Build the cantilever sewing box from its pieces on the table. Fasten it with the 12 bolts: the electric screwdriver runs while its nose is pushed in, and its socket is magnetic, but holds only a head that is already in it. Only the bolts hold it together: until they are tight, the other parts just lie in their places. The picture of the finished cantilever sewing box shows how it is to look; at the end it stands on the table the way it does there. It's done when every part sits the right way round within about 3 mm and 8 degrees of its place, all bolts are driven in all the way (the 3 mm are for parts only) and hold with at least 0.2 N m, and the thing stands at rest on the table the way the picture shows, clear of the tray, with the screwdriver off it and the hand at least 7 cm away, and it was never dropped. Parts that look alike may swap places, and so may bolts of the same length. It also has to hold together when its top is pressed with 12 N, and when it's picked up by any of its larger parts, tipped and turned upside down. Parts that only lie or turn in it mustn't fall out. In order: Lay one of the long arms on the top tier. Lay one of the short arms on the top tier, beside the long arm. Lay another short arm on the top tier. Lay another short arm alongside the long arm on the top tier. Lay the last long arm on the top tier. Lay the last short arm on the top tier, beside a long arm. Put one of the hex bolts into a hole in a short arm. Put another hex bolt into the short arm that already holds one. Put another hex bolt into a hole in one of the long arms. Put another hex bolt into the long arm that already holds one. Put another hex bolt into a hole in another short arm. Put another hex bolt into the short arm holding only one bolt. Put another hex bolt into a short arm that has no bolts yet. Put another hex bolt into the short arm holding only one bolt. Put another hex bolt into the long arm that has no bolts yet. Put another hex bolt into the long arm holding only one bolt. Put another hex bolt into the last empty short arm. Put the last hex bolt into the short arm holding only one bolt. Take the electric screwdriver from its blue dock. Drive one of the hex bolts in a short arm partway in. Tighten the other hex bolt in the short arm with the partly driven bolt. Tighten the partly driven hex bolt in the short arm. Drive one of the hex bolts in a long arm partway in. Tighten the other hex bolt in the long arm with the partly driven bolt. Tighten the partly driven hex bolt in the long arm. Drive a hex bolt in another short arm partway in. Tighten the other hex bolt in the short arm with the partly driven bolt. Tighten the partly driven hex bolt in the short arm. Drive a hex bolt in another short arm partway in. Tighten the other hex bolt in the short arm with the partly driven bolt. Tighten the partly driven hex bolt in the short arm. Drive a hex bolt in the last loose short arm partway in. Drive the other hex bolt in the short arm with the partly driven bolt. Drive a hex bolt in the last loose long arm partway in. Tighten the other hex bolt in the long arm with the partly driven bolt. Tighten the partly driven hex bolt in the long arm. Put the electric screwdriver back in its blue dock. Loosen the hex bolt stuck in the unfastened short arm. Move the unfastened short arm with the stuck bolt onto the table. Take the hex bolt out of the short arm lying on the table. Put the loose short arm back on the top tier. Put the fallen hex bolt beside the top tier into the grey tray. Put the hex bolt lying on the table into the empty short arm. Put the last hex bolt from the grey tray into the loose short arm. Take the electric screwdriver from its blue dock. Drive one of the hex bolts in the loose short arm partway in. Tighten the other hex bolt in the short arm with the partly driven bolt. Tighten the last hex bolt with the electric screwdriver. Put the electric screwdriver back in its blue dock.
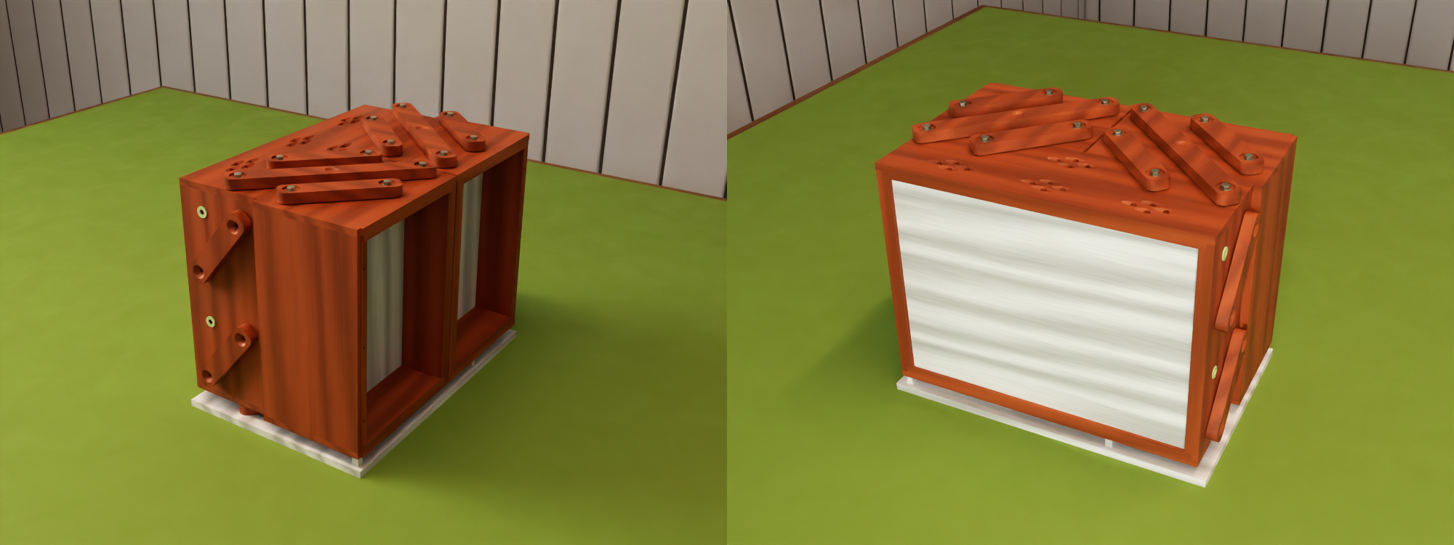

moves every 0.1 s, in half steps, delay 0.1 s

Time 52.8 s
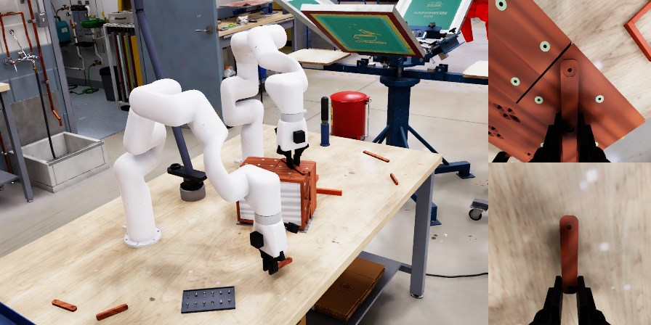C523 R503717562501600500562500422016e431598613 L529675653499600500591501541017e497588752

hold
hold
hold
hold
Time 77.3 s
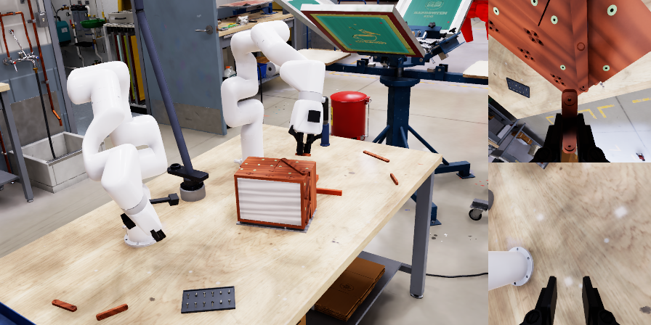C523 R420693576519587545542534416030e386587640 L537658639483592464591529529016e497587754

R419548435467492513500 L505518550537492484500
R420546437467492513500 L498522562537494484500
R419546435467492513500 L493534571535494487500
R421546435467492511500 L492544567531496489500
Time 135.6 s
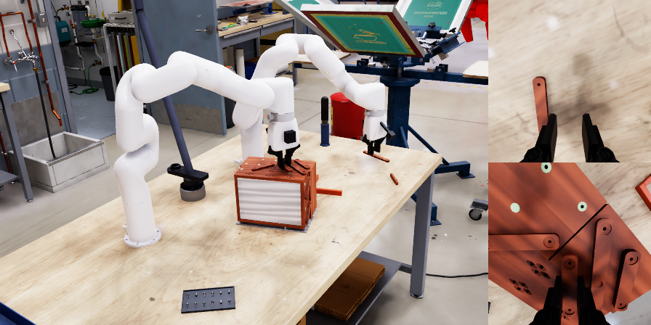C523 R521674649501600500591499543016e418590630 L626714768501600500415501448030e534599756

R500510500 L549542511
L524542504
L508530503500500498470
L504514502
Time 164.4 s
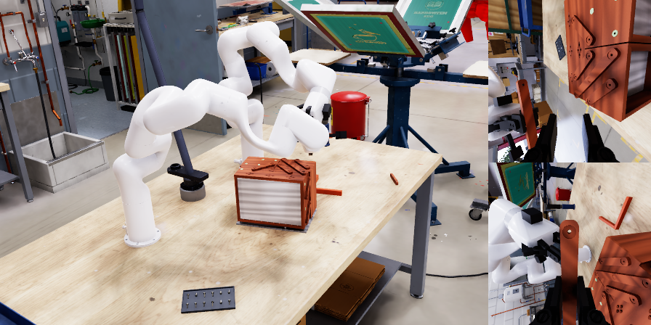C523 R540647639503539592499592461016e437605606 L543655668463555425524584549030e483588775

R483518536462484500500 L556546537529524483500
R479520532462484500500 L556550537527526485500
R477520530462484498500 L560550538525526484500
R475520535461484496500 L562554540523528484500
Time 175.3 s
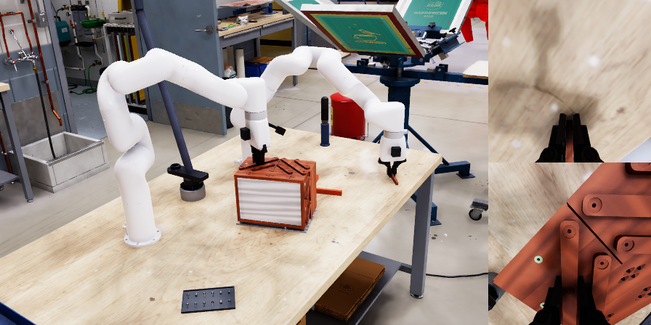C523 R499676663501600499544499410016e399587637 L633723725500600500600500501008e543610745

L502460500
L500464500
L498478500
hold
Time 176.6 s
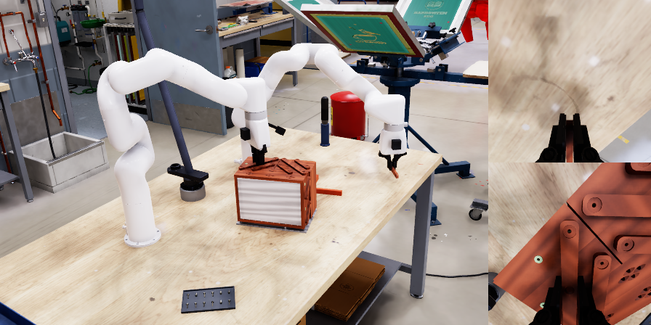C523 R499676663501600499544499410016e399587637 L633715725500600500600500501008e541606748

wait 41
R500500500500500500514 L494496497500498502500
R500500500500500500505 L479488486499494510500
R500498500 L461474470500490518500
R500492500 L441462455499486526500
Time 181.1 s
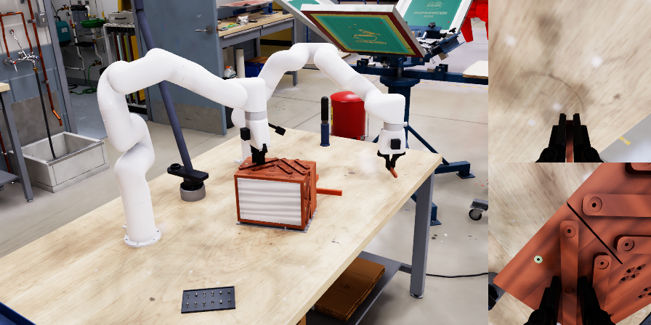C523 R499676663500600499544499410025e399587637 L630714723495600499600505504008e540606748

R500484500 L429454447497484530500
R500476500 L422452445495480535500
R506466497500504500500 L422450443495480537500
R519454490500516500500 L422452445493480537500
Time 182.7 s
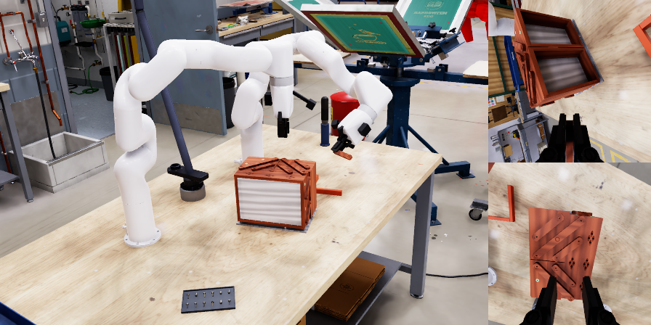C523 R522643646500600499473499404030e416589632 L568674678431556454547583530008e526596751

R542460472498536500500 L426446445479480528500
R541462470500536500500 L424446443479480528500
R534468477500532500500 L426446443478480526500
R526476481500524500500 L426444441476480524500
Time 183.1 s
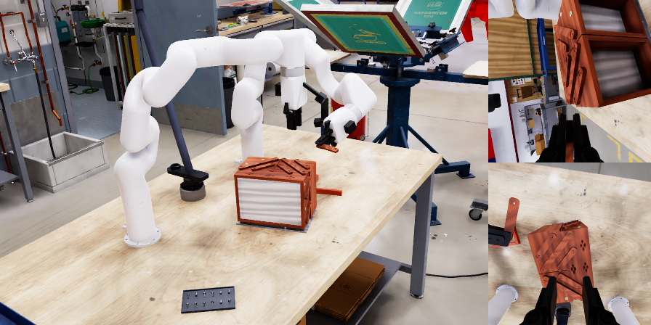C523 R530635640500600499449499414030e426593629 L553663667430534438526594522008e517591753

R519486488500516502500 L424440441476480524500
R509492493 L422440443476480522500
L426440445476480520500
L435444448478484518500
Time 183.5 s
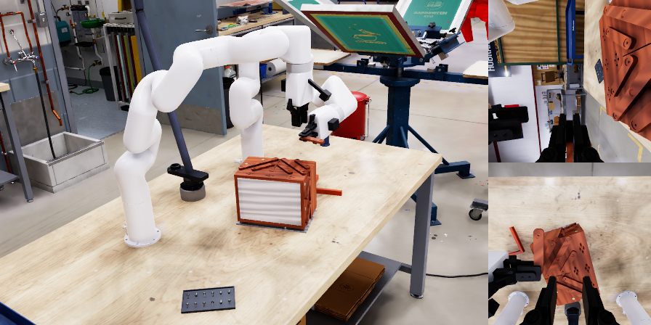C523 R533632638499600499441499419030e432596629 L537651655435512425509599509008e506588756

L448446457483486514500
L469458471491492507500
R500500500 L484470483
hold
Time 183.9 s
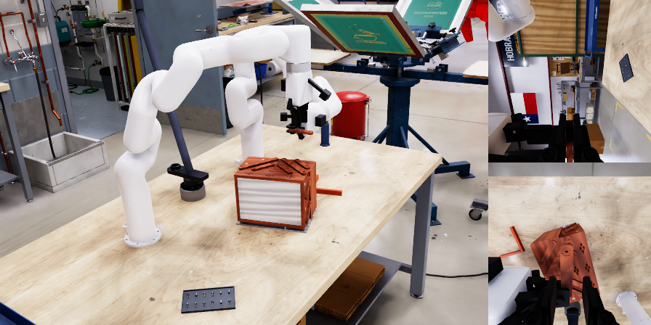C523 R533632638499600499441499419030e432596629 L528641647441499420500600499008e497587759

L496494498
hold
L500500500
hold
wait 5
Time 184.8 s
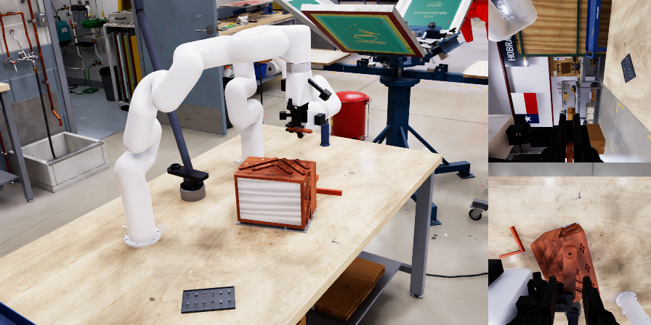C523 R533632638499600499441499419030e432596629 L528640646440499420500600499008e496587759

hold
R500506500
R500512500
R500516498
R500516498
R500516498
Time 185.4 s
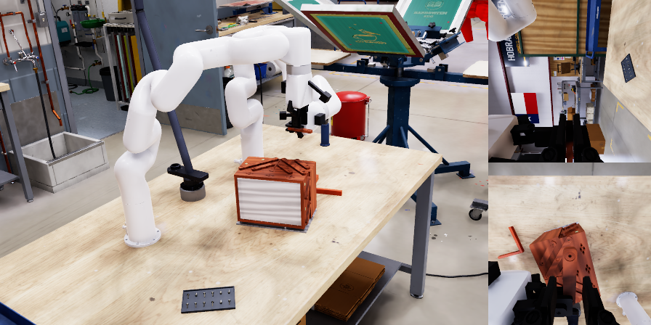C523 R533634638499600499441499419030e432596629 L528640646440499420500600499008e496587759

R500516500500500500470
R502510500
R500504500
hold
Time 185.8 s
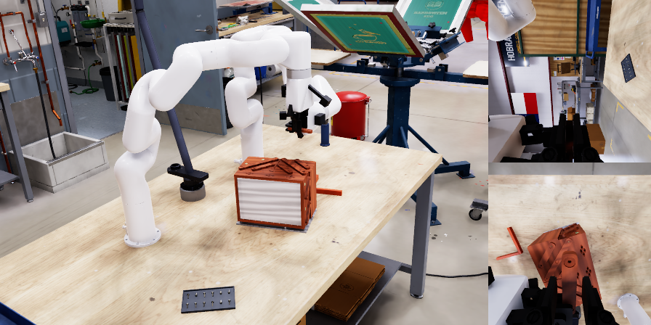C523 R533637638499600499441499419026e431595629 L528640646440499420500600499008e496587759

hold
hold
hold
hold
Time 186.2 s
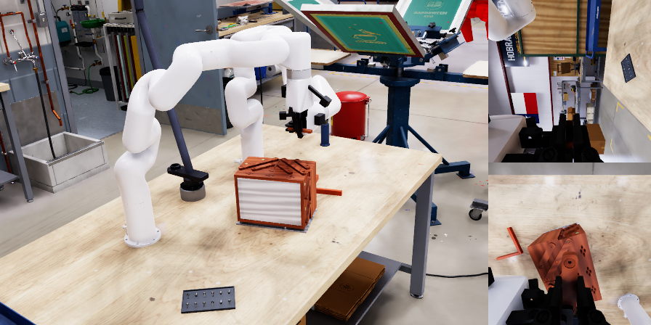C523 R533637638499600499441499419016e431595628 L527640646441499420500600499008e496587759

hold
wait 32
L500500500500500500515
L500500500500500500513
hold
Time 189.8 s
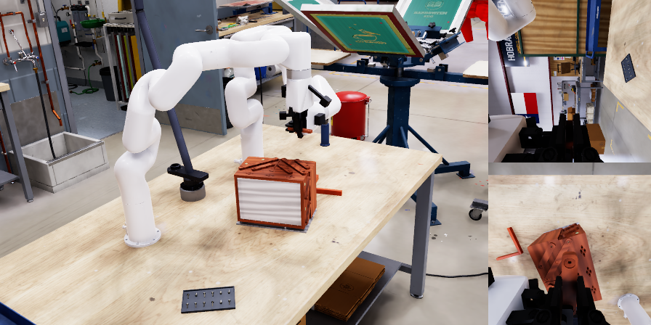C523 R533637638499600499441499419016e431595628 L528640646441499420500600499008e496587759

hold
L500500500
hold
L502500502
L505498508
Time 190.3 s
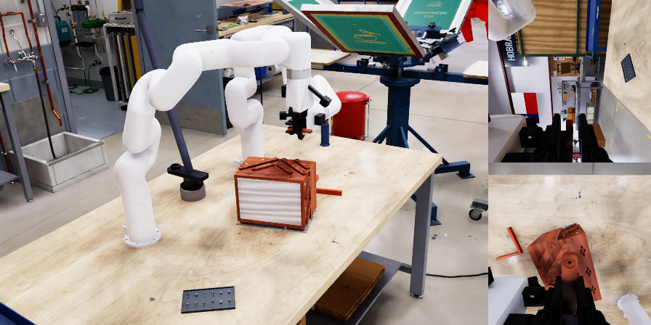C523 R533637638499600499441499419016e431595628 L528640646441499420500600499021e496587759

L511498515
L516500523
R500498500 L524502538502502500500
R500492500 L532504563510508495500
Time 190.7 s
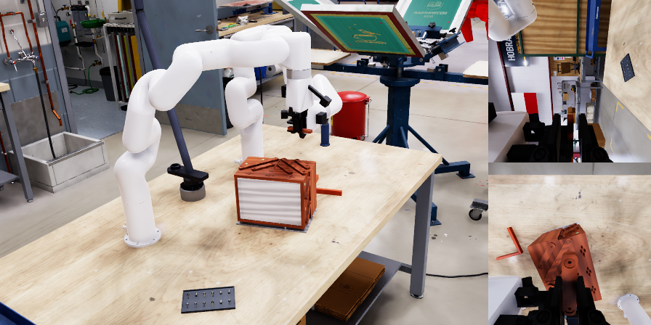C523 R533637638499600499441499419016e431595628 L530640649441499420500600499021e496587759

R498486500 L536508587515516492540
R494484505500496500500 L536510601521524490540
R487492511500488500500 L532512607525528488540
R474504525500478500500 L532510607527528483538
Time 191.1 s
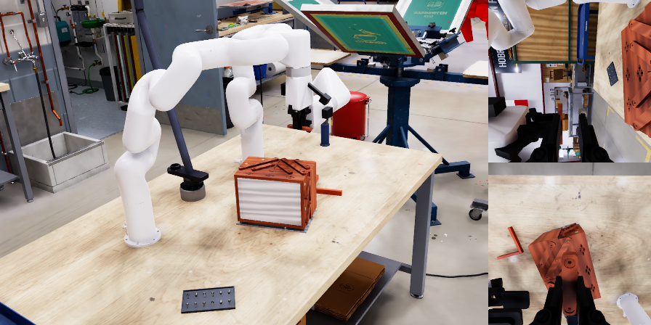C523 R533635638499600499442499419016e431595629 L536642665434509426505600508025e497587761

R461520534498470500500 L530512608527530483500
R455530538500466500500 L530512604525530484500
R453534539500462498500 L528512604525530484500
R451536539500460500500 L528512604524530482500
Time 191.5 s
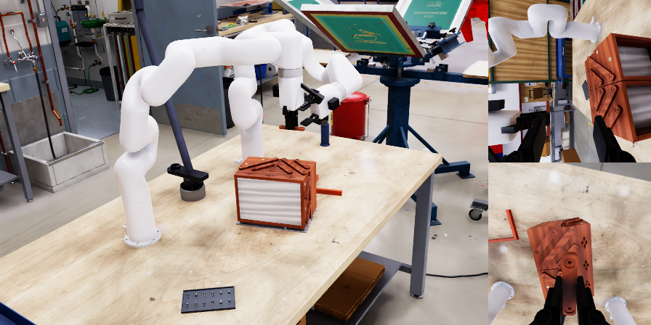C523 R526638644499600499458498409016e423592630 L542644686424529442519596523061e500587762

R452536541500462500500 L528510602524530482500
R453540539500464500500 L530512602522530482500
R454540541500462500500 L530512600522530480500
R454538541500462500500 L530512600522530478500
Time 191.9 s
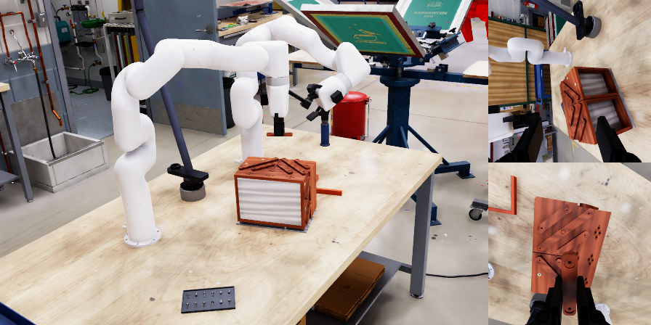C523 R516646652500600498485498401016e412588633 L548646707419547463536588532063e504587762

R452540541502462500500 L528510600522530478500
R454544543502462500500 L528512602522530478500
R454548541500462500500 L528512600520530478500
R454550541500462500500 L530512600518530476500
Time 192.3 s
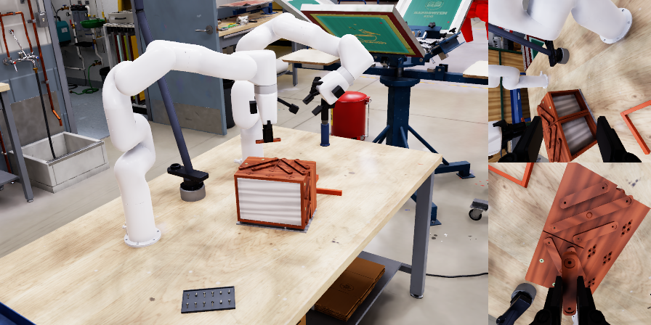C523 R507654661500600499512499401016e403587636 L553648727423562486555576535063e505587762

R455550538500464498500 L529512598518530476500
R457558534500466500500 L530510600518530474500
R465558530500472500500 L528510600518530474500
R482544518500484500500 L527510598516528474500
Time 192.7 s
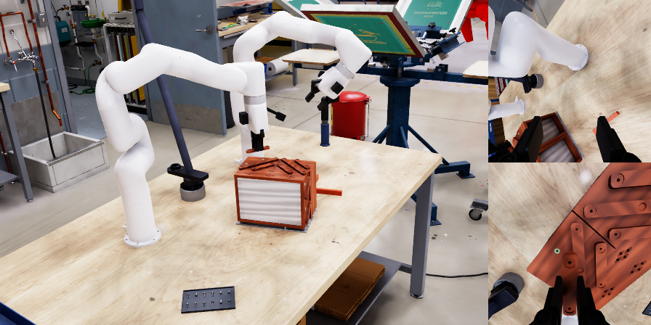C523 R498665669500600499537499407016e397587637 L559651747433574509572562531063e501587763

R494528505 L527512596515530472500
L529512598515530472500
R500504500 L529510596513530473500
L532512599513528471500
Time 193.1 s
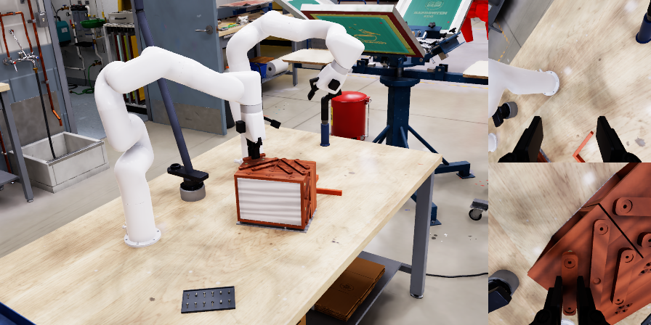C523 R495672671500600499544499410016e397587638 L564653767451583527587545521063e492586766

L532512601511528469500
L529514598511530471500
L530512602511530471500
L532512599509530471500e438514508
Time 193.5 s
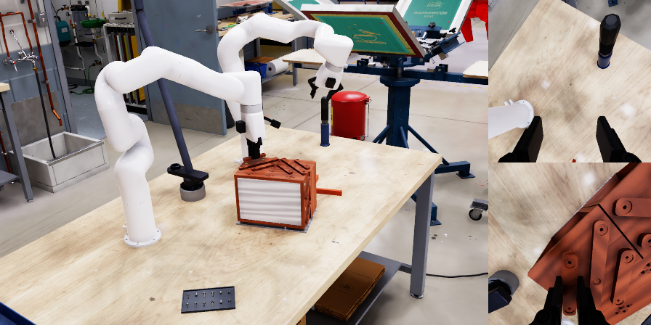C523 R496672671501600499544499410016e397587638 L570656787474587541596526506063e481587769

L532516601507528469500
L529518592507526471500
L521522576506522477500
L515522549503514486500
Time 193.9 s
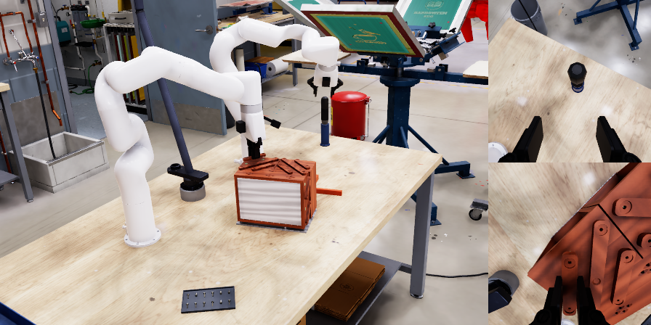C523 R496672671501600499544499410016e397587638 L576659808499587549599508489063e471590771

L506518525501508492500
L503510510
hold
hold
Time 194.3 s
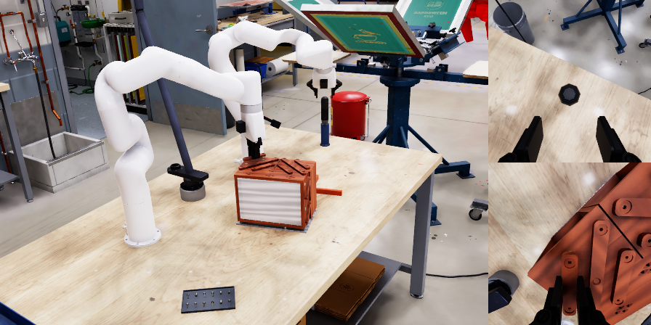C523 R496672671501600499544499410016e397587638 L578662815508587549598501482063e468591771

hold
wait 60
R500502500500500500508
R500508500
R500514498
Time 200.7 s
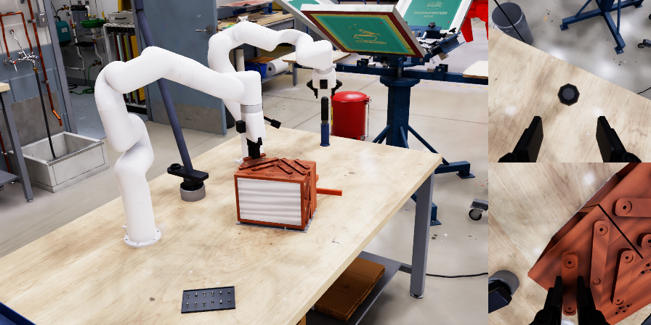C523 R496672671501600499544499410016e397587638 L578663814508587549598501482063e468591771

R500514498
R500510500
R498508500
R498508500
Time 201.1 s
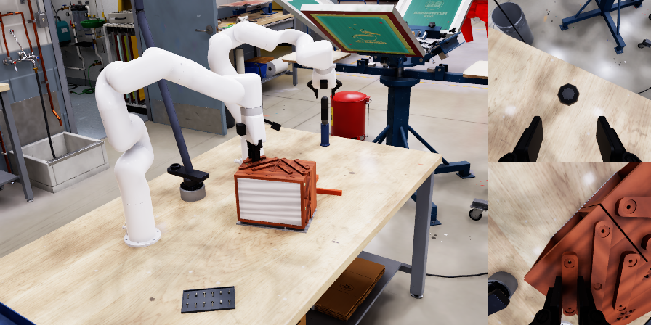C523 R496674671501600499544499410016e397587638 L578663814508587549598501482063e468591771

hold
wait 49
R500500500500500500514
R500500500500500500505
hold
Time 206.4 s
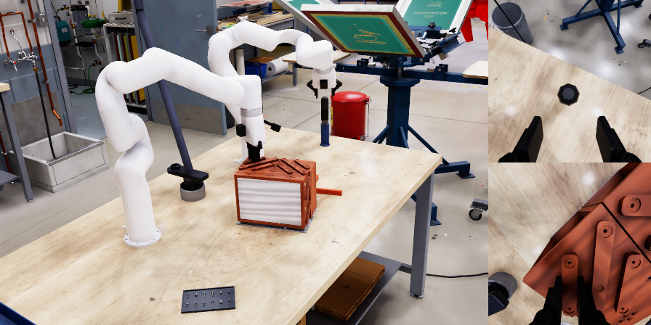C523 R495675671500600499544499410016e397587638 L578663814508587549598501482063e468591771

hold
hold
R502492500
R502484500
R502472500
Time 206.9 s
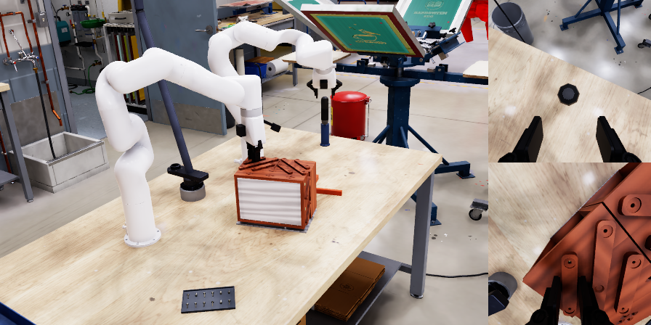C523 R495675671500600499544499410021e397587638 L578663814508587549598501482063e468591771

R504466496
R524452480
R549444461500498500504
R569450445
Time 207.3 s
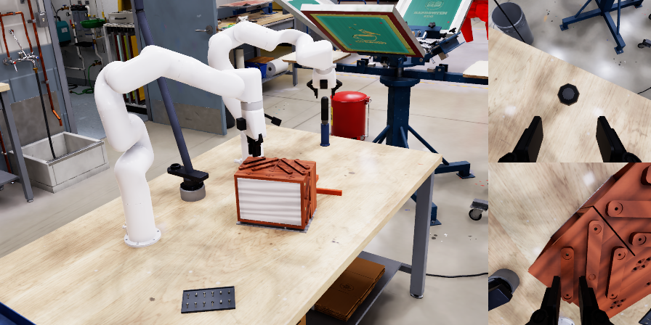C523 R497668669501600499544499410021e397587638 L578663814508587549598501482063e468591771

R574464439500496500500
R571476423502496498500
R560486410504496496500
R538496396503496494500
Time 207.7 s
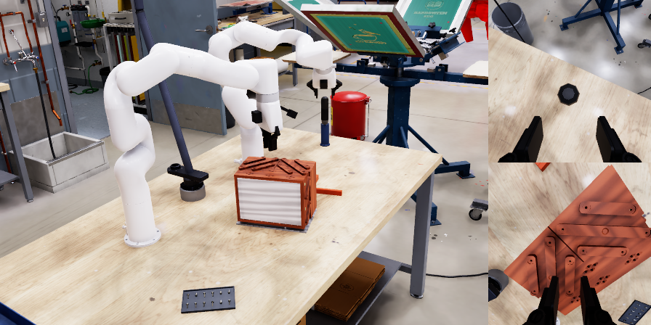C523 R511659657502600499546499411025e407587635 L578663814508587549598501482063e468591771

R516504396505496491500
R498508396505496489500
R488514391505496489500
R480518393505496489500
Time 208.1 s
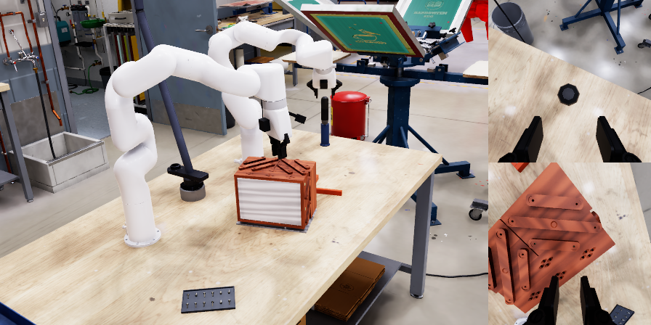C523 R516660636507600503549499413025e406587633 L578663814508587549598501482063e468591771

R478520394507496487500
R474522394507498487500
R472520396507498489500
R470518400507496489500
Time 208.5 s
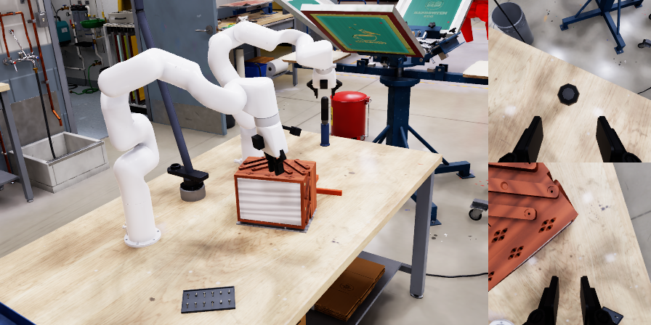C523 R512664614514599508551499414025e400587632 L578663814508587549598501482063e468591771

R466520399507496489500
R464520399507498487500
R466522399507498487500
R464524401507498487500
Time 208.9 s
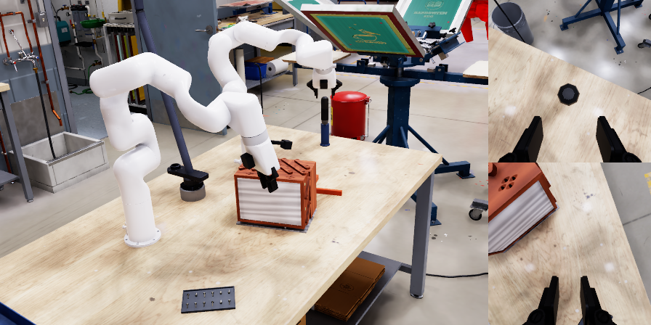C523 R505667593522597513553500415025e398586631 L578663814508587549598501482063e468591771

R462526401507496489500
R463524403507496487500
R461528403509496487500
R452530400509498487500
